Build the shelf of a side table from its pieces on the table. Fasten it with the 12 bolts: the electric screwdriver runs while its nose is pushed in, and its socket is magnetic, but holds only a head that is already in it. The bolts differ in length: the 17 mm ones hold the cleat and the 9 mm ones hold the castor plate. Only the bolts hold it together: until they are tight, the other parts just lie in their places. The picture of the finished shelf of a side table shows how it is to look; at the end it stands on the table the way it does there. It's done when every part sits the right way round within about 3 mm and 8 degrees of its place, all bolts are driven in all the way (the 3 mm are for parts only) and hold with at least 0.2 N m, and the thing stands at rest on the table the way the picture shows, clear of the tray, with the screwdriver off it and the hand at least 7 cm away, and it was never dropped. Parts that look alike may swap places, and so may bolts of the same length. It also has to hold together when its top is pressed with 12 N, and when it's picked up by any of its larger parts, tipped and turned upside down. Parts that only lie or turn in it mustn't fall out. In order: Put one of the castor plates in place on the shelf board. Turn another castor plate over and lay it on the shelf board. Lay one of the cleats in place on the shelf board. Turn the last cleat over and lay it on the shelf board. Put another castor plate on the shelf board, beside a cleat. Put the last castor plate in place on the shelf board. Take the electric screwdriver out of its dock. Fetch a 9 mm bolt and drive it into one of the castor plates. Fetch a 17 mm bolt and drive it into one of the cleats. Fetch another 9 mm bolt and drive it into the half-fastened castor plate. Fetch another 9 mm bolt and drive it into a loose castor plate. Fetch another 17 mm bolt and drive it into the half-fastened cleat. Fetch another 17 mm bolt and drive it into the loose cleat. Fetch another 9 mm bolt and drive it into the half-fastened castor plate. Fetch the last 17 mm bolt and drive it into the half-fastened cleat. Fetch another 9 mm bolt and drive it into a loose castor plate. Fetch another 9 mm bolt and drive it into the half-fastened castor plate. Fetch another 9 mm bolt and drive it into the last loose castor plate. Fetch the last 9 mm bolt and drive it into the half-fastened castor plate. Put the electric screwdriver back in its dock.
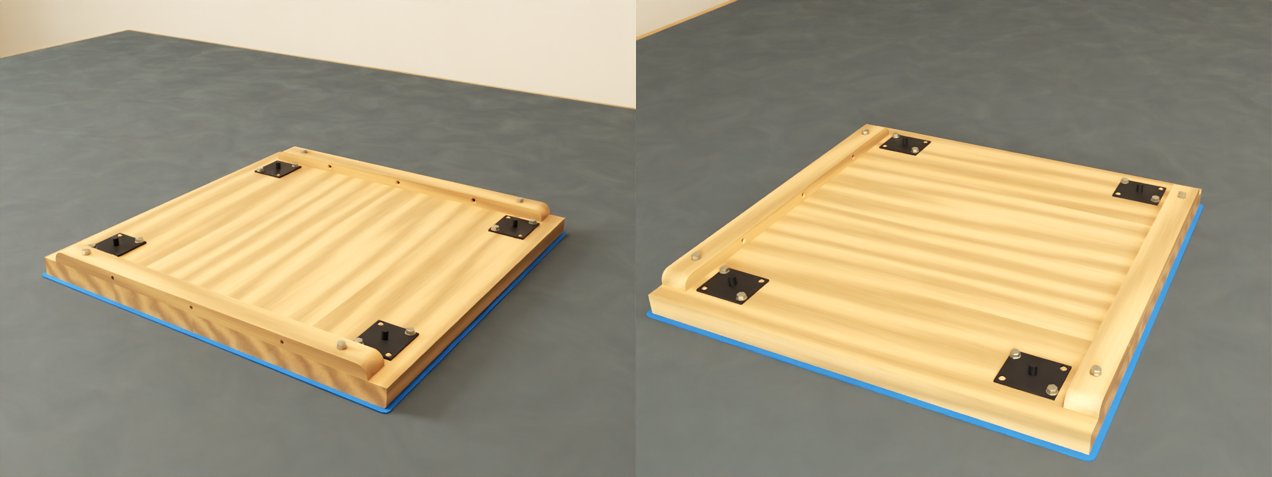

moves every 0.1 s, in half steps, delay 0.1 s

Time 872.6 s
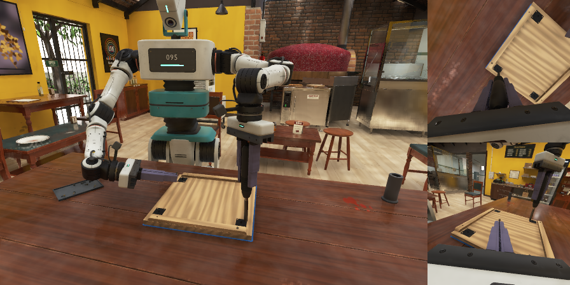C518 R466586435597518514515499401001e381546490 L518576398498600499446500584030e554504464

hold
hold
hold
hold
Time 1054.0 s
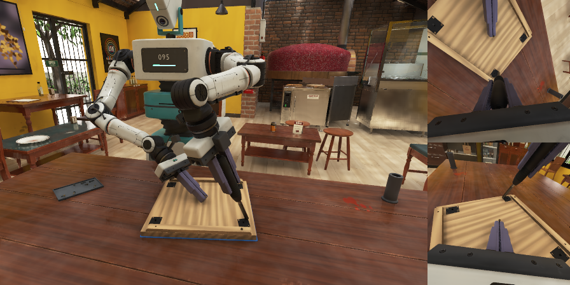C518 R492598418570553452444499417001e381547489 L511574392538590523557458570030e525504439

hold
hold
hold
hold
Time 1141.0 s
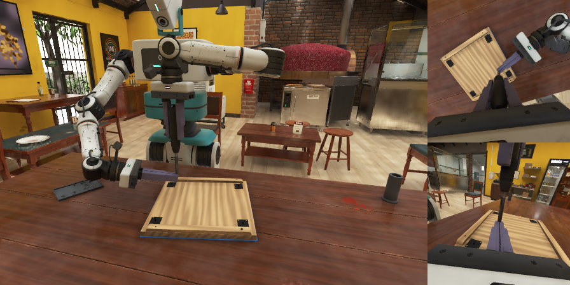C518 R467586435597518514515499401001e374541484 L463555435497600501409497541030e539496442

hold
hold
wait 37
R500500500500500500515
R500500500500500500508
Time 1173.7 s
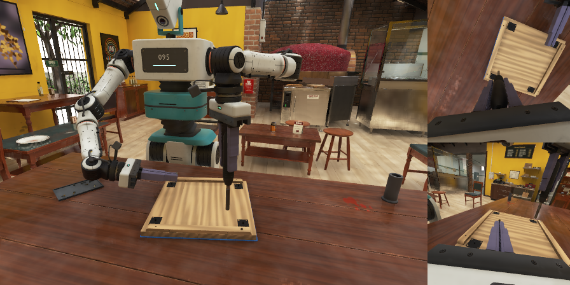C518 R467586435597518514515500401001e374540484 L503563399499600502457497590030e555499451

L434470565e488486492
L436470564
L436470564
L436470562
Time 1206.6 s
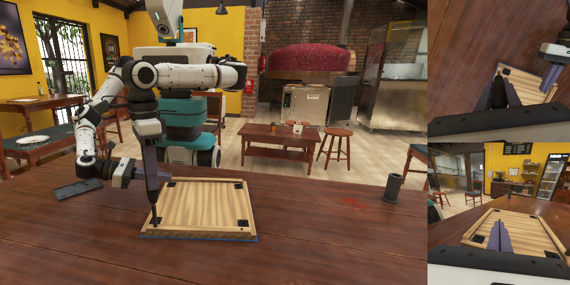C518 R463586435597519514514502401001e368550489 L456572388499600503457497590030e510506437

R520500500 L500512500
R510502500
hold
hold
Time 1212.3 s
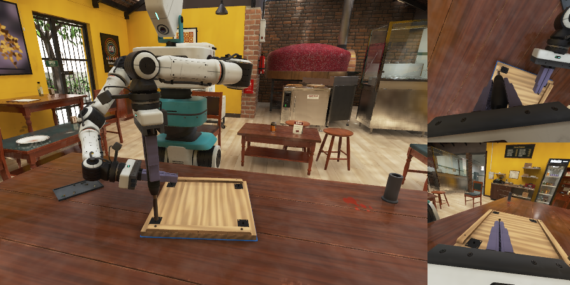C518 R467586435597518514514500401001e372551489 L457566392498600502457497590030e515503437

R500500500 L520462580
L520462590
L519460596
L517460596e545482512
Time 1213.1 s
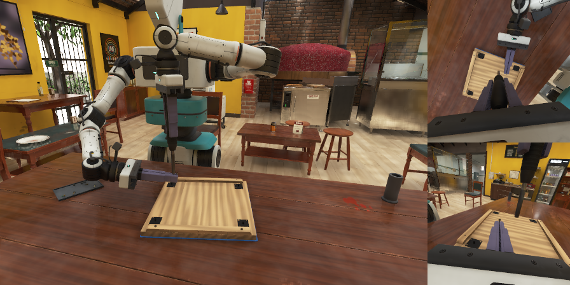C518 R467586435597518514514500401001e372551489 L464549428498600502457497590030e536495441

L505506530
L502510514
L501512504
L498508502
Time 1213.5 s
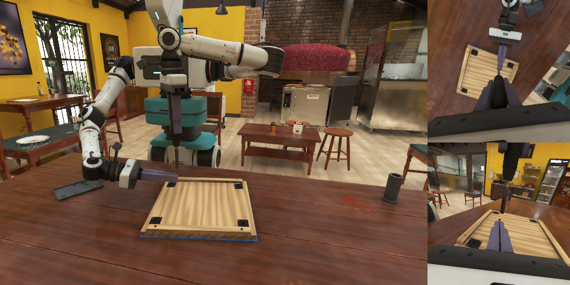C518 R467586435597518514514500401001e372551489 L465550436498600503457496590030e539496442

hold
hold
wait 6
L500500500
L500508502
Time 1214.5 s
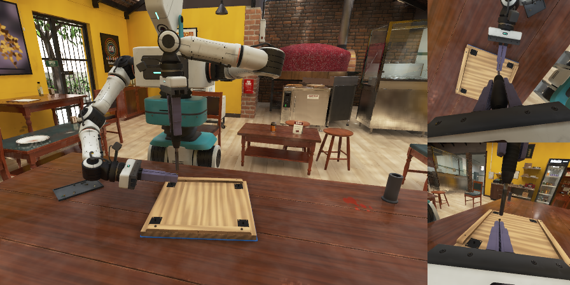C518 R467586435597518514514500401001e372551489 L465551436498600503457496590030e539496442

L500518502
L500518502
L500510500
hold
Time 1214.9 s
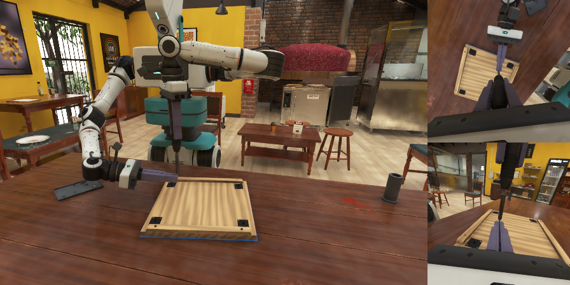C518 R467586435597518514514500401001e372551489 L465554436498600503457496590030e539498442

R500496500
hold
L500502500
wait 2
L498500498
L498498498
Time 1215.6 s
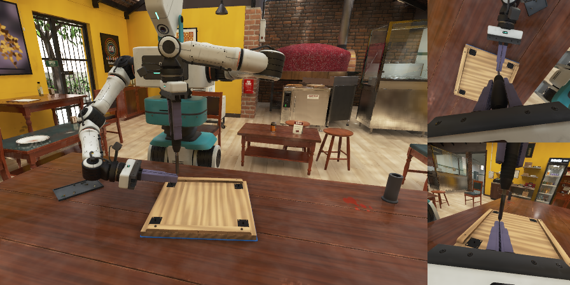C518 R467586435597519514514500401001e371551489 L465555436498600503457496590030e539498442

L500500498
L504502497e507494503
L504502499
L505500503
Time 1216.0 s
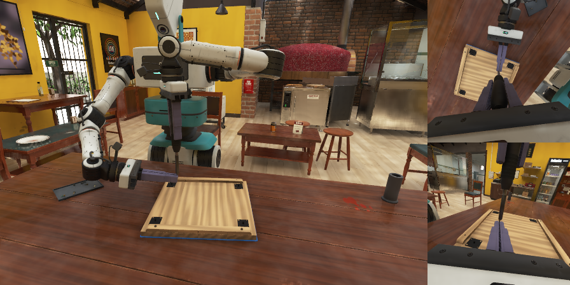C518 R467586435597518514514500401001e371551489 L465554436498600504457496590030e539497442

L501502506
L497502507
L495502505
L494502501
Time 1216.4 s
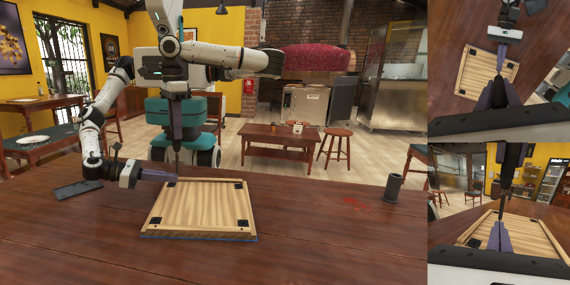C518 R467586435597518514515500401001e371551489 L465554436498600503457497590030e539497442

L495502497
L497502494
L499502496
L502502498
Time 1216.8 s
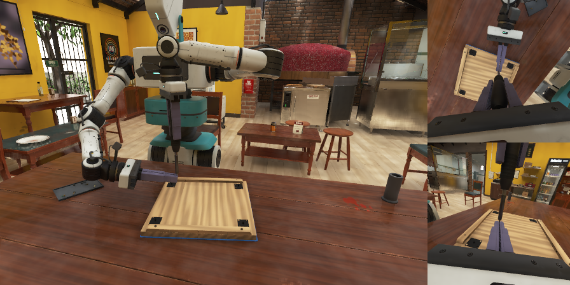C518 R467586435597519514514500401001e371551489 L464554436499600504457496590030e538497442

L504502499
L504502501
hold
L500502500
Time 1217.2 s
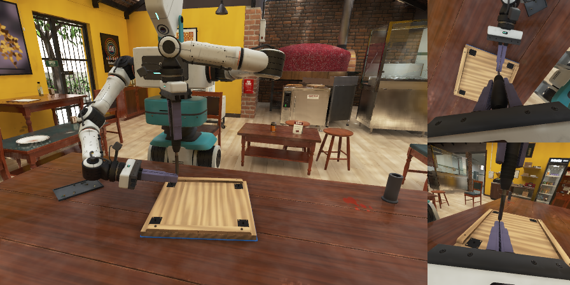C518 R467586435597519514514500401001e371551489 L465555436498600504457496590030e539497442

L500502498
L500502498
hold
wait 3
L500502500498482500500
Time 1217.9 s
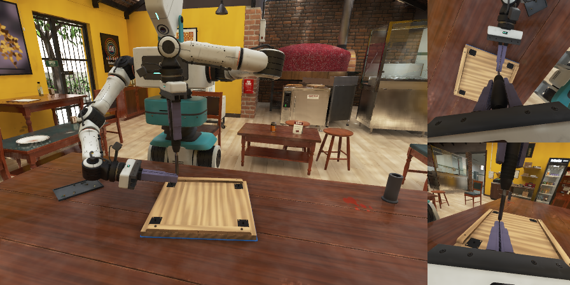C518 R467586435597519514514500401001e371551489 L465555436498600504457496590030e539497442

L500500500498450500500
L500500498498430500500
L500498498500424500500
L500498498500422500500
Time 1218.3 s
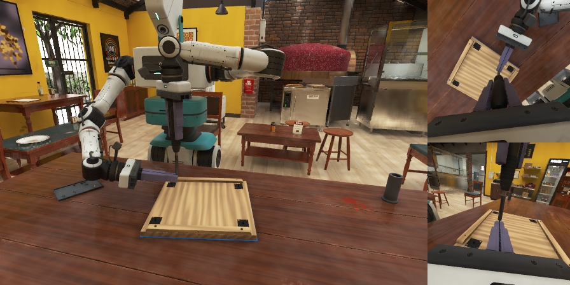C518 R467586435597518514514500401001e371551489 L464555435497600503431496572030e539497442

L498498500498422500500
L498498500498424498500
L498498500498424500500
L500498500498450500500e505490503
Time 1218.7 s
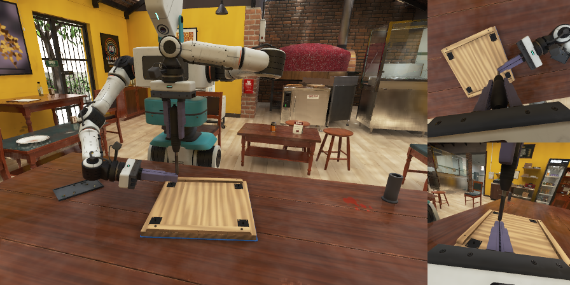C518 R467586435597518514514500401001e371551489 L463555434496600501402496521030e539497442

Re497494496 L500498500500496500500
L500498498500526500500
L500500500498536500500
L502500500498536500500
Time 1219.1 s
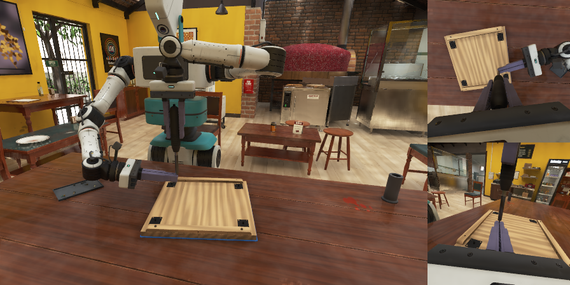C518 R467586435597518514514500401001e371551488 L463555434496600501400496509030e540495443

L502500500498536500500
L500500500498536500500
L500498500498536500500
L500498500500526500500
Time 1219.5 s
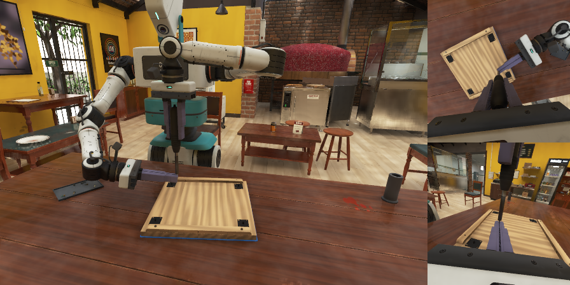C518 R467586435597518514514500401001e371551488 L463555435496600501407496536030e540496443

L500500502500506500500
L500500502500492500500
L500500502500488500500
L500500500500490500500
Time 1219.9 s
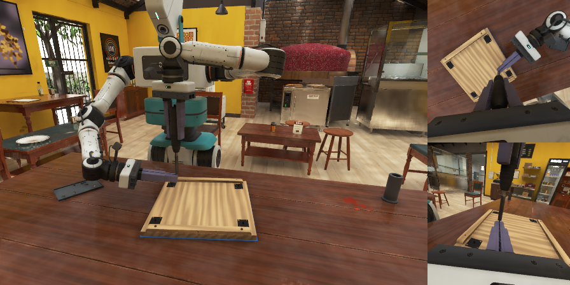C518 R467586435597518514514500401001e371551488 L464555435496600501410496544030e540496443

hold
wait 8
R500500500500500500514
R500500500500500500507
hold
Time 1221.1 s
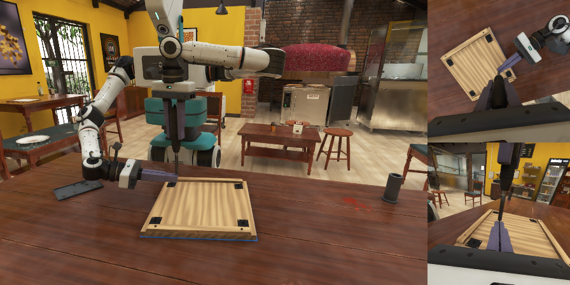C518 R467586435597518514514500401001e371551488 L464555435496600501408496540030e540496443

hold
hold
hold
R496500501 L502496500
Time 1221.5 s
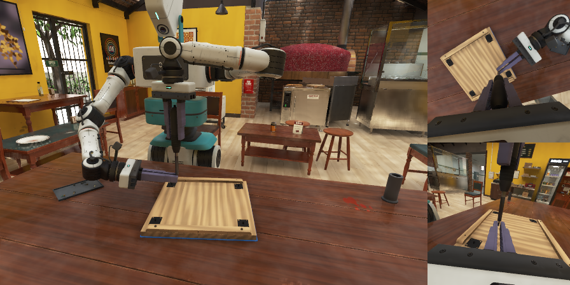C518 R467586435597518514514500401007e371550488 L463555435496600501408496540030e540497443

R492500499 L506492501
R480500500500500502500 L518490499500504500500
R464502502499500506500 L535490494500510500500
R450506505498500513503 L555492488500514500500
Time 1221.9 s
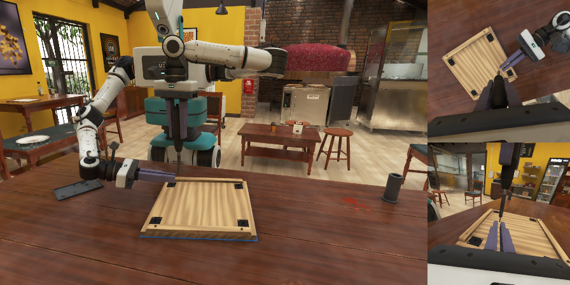C518 R463586435597520514514500401007e370550488 L467554435496600501409496542030e542496443

R435508510498500523500 L574496485500520498500
R422508516497500531500 L588500482500524498500
R412506520495500540500 L592500481500526500500
R407508523496500543500 L591500488500528500500
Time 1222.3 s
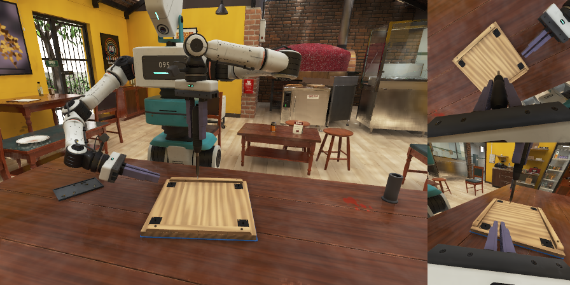C518 R449588437591539513514501401010e356545491 L484554431496600502417496556030e554498450

R398508522496500545500 L586502505500530498500
R394508523496500545500 L578506525500530498500
R396506523496500545500 L569508546500528498500
R400508522496500545500e456434518 L565508566502528500500
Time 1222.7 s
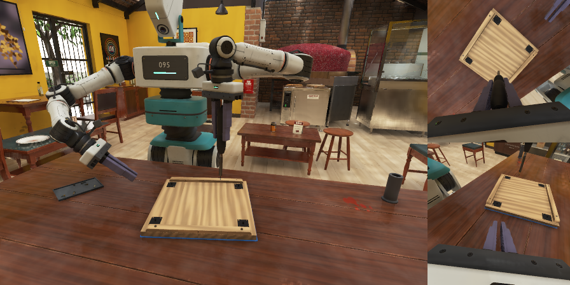C518 R427591442572568510512501401010e340531496 L503555434497600502432497573030e569500463

R400508520496500545500 L559508577502528500500
R398506520496500545500 L550512576502526500500
R398504522496500545500 L543518568502524498500
R398504522496502543500 L534522555502520498500
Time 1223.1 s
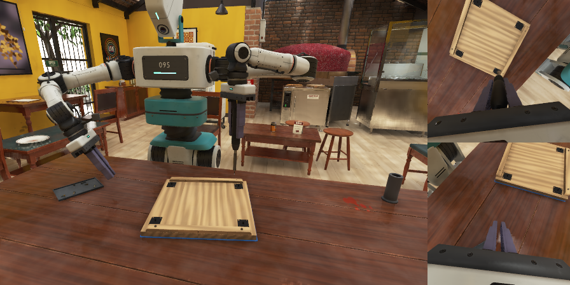C518 R405593447545589506511501401010e331518501 L516558451498600502449497586030e581501482

R398504522494502544500 L525522536502512500500
R404504521496500543500 L514518520502506500500
R418510519497500537500e493476507 L503514508
R435516514497500529500 L498510500500502500500
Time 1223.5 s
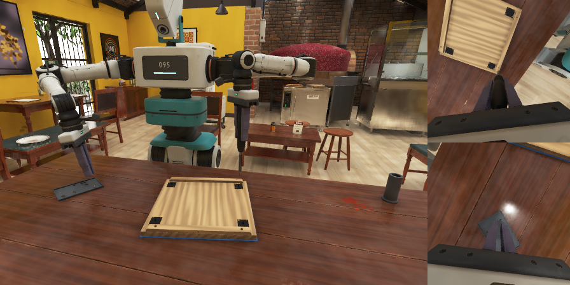C518 R384595452514599501509500400010e326510506 L521563458499600503457497590030e585501493

R455520510500500520500
R475522509500500512500
R491520504 L500498500
R498514502
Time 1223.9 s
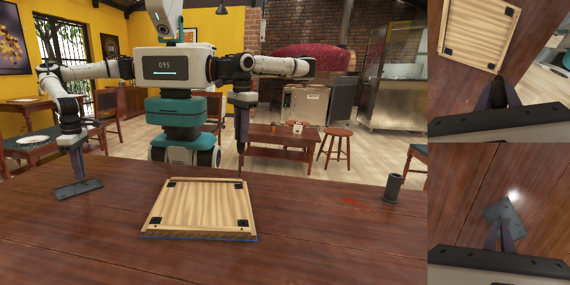C518 R375600454501600500509500400010e326509507 L520564458499600503457497590030e585501493

R502508500
hold
hold
hold
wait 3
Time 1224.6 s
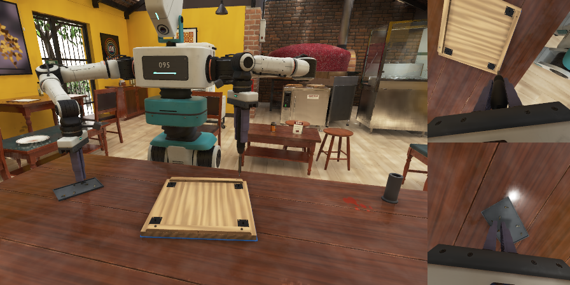C518 R375602454501600500509500400010e326510507 L520564458499600503457497590030e585501493

hold
hold
hold
hold
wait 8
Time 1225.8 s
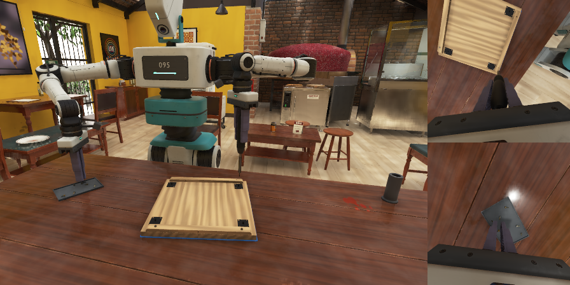C518 R375602454501600500509500400010e326510507 L520564458499600503457497590030e585501493

hold
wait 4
R504502501500502500500 L498500498
R510506500 L495500497
R516510499500502500500 L491504496
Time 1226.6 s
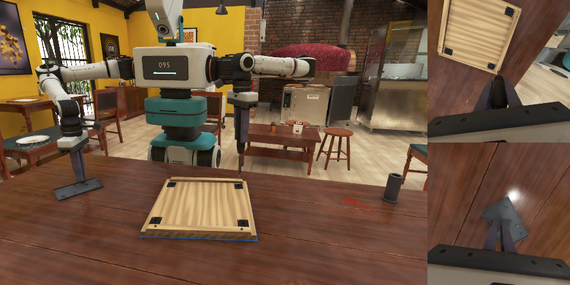C518 R376602454501600500509500400010e326510507 L520564458499600503457497590030e585501493

R516512501500504500500 L489506494
R514514501 L491506496
R513516502 L493506497
R508516501 L496504499
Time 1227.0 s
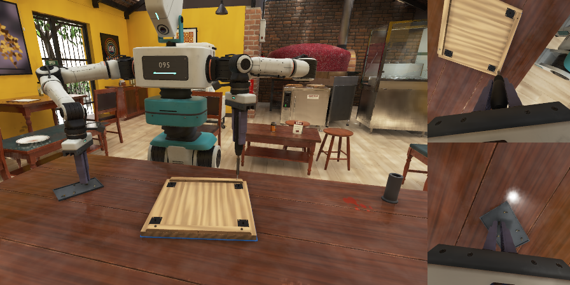C518 R379604454501600500507500400010e327512504 L518566457499600503457497590030e584501490

R502512500 L498504500
R500506500 L500504500
R500504500500500500497 L500502500
L500502500
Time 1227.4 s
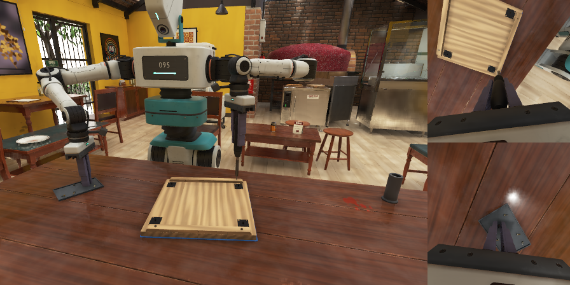C518 R380607454501600500507500400010e328513504 L518567457499600503457497590030e584502489

hold
hold
L500498500
hold
R500500500500500500497
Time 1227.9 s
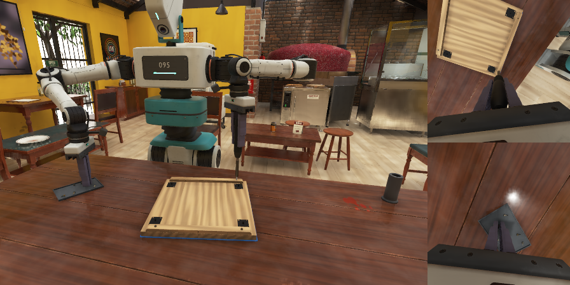C518 R380607454501600500507500400006e328513504 L518568457499600503457497590030e584502489

hold
hold
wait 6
R500498500 L500502500
L500506502
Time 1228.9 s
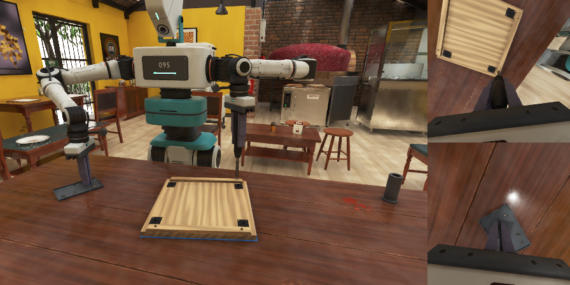C518 R380607454501600500507500400006e328513504 L518568457499600503457497590030e584502489

R506498499 L498508502
R512500498 L498508500
R512500498
R508502499500500500505 L502502500
